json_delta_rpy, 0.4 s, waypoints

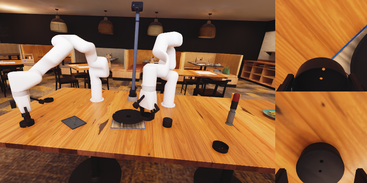R 541 -595 48, 0 0 -100, 64 77 0, 89. L 515 138 120, 0 0 -100, -66 -75 0, 73. Camera 1243 126 488, -95 -6 -30, -8 100 4

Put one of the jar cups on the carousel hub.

{"right": {"position": {"x": 0.0, "y": 0.0, "z": 0.1}}, "left": {"position": {"x": -41.4, "y": -85.8, "z": -4.5}, "rotation": {"roll": -0.2, "pitch": -0.2, "yaw": -41.8}, "grip": 0.71}}
